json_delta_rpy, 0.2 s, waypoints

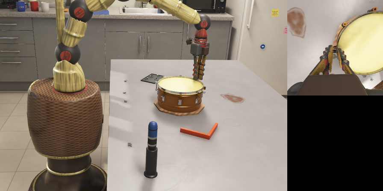R 698 -42 138, 0 0 -100, -83 -56 0, 16. Base. Camera 264 -1623 694, 9 92 -39, 100 -8 3

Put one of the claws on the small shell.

{"arm": {"position": {"x": -2.2, "y": -1.8, "z": -2.0}, "rotation": {"roll": 0.4, "pitch": 0.3, "yaw": 0.1}, "grip": 0.00}, "base": {"forward": 0.0, "left": -0.8, "turn_left": 0.0}}
